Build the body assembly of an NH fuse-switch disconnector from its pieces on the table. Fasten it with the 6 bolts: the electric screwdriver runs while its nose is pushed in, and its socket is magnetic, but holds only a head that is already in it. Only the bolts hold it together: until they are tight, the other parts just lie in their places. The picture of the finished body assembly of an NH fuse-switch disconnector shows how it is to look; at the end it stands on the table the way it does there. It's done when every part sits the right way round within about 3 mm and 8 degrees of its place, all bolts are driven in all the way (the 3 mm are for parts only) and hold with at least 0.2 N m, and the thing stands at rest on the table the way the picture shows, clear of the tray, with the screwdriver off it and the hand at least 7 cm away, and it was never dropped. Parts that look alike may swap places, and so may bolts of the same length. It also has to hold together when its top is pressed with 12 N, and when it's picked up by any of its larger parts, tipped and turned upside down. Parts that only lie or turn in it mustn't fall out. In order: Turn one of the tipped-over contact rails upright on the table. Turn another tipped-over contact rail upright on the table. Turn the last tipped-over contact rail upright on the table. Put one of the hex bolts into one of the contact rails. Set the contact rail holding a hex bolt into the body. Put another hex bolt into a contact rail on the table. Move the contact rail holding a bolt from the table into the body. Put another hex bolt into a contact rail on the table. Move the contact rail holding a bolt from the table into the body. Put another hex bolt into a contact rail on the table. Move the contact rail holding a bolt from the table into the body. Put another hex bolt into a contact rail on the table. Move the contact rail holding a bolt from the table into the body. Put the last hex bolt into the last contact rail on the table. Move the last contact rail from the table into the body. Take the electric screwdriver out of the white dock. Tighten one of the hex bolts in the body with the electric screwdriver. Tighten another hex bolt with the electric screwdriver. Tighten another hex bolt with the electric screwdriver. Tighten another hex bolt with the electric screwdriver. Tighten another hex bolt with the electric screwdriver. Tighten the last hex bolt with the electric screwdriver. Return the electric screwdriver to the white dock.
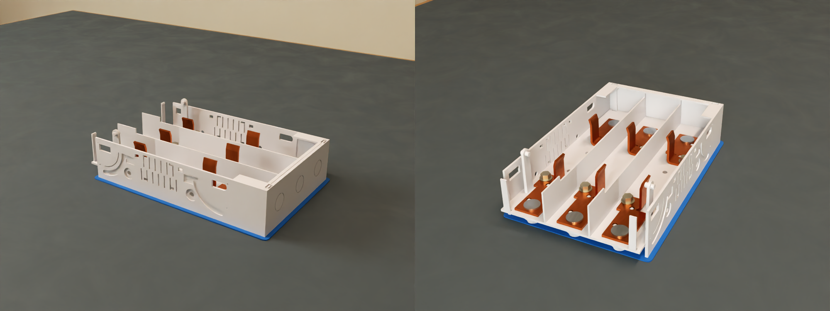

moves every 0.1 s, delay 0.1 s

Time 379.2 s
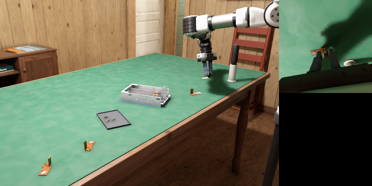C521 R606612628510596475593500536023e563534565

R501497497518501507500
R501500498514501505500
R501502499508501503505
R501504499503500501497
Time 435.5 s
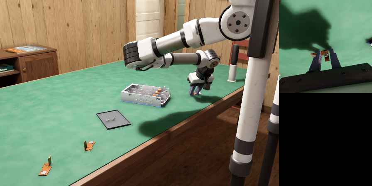C521 R568615553485586549404500470021e498552483

R500497500499500500506
R499496502494500499500e500498502
R499496503489500497500
R498497505484501495500
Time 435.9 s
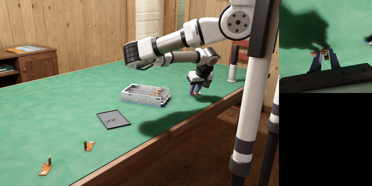C521 R568613553486589544404499470023e498551484

R498497506480501494500
R498496506478501493500
R499496505479500493505e507497517
R499498504483500494500
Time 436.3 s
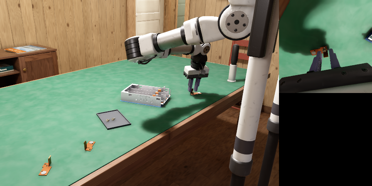C521 R567612556496599513404500472023e500547491

R500500503487501495500
R499502502493501498497
R500503501
R500503500
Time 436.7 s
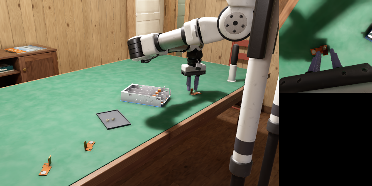C521 R567612557500600500404500473028e502547494

R500501500500499500500
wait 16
R500500500500500500493
hold
hold
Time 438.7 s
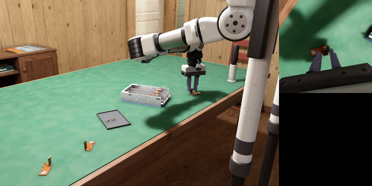C521 R567613557500600500404500472025e502547494

R500500500500500500504
R500500500500500500504
R500500500500500500504
R500500500500500500504
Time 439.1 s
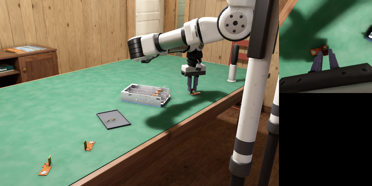C521 R567613557500600500404500472019e502547494

hold
R500500500500500500504
hold
hold
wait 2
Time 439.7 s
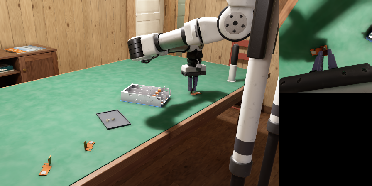C521 R567613557500600500404500472014e502547494

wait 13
R500499500
R500498500
R500495500
R500491500
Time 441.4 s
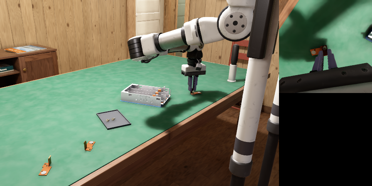C521 R567612557500600500404500472013e502547494

R499486500
R497482499500498500500
R493477497500493500500
R487474495500487500500e492494489
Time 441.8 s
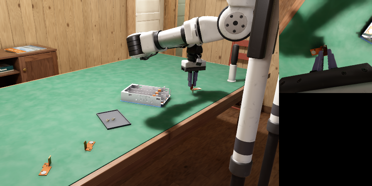C521 R566605557500600501405500469013e501544495

R481473492500479500500
R475473490499473500500
R472476489499470500500
R472481488500470500500
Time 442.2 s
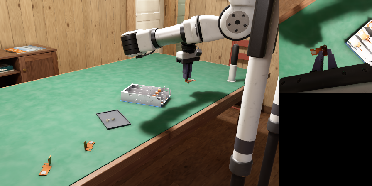C521 R557593553500600500420500440013e496541488

R473489487500469500500e490503474
R472495487500469500500
R471499488500469500500e490496474
R471500489500469500500e489487475
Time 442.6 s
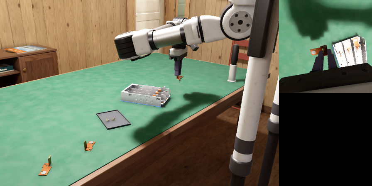C521 R544589547500600501456501410013e492541477

R472500489500469500500
R472500489500470500500
R472501488500470500500
R472501487500469500500
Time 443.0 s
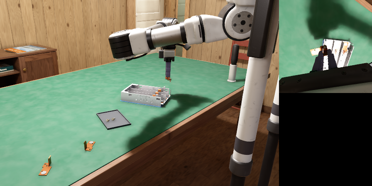C521 R532589543500600501501501400013e488539466

R472500487500469500500
R472500487499469501500e499506477
R472501487499469501500
R471502488500469500500
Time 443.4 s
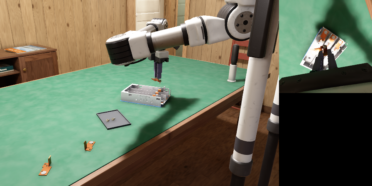C521 R520590537499600500546500411013e487541455

R471504488500469500500
R472505488500470500500
R474506488500472501500e503509481
R476506489500475501500
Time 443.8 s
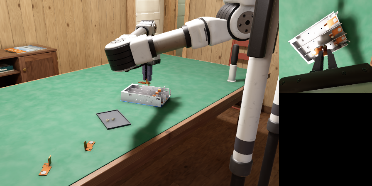C521 R507592531500600500584500445013e488544443

R483505492500482500500
R490503495500489500500
R495501498500495500500
hold
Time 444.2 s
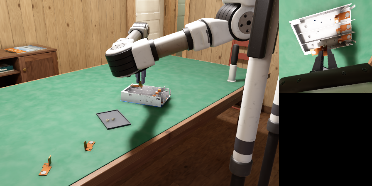C521 R501593528500600500593500462013e488546440

R500500500
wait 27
R500501500
R500506501
R499512502
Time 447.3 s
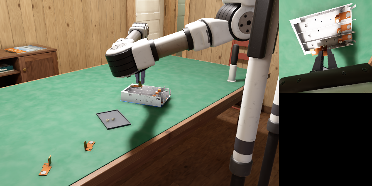C521 R501594528500600500593500462013e488546440

R499518503
R499521503
R498518504
R495513504
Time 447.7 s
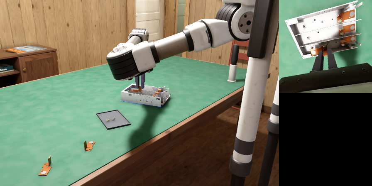C521 R501601529500600499593500462013e489549440

R495509504
R495507504
R497506503
R499505501
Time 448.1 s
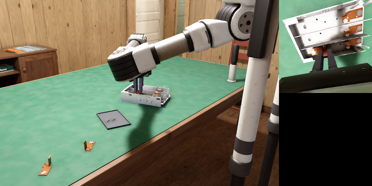C521 R499605531500600499593500462013e490550442

hold
hold
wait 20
R499501500
R499502500
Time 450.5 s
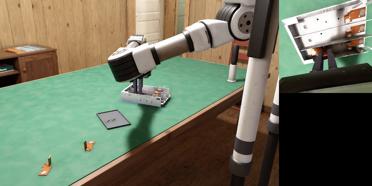C521 R499607531500600500593500462013e490550442

R499504500
R500505500
R500505500
R500504500
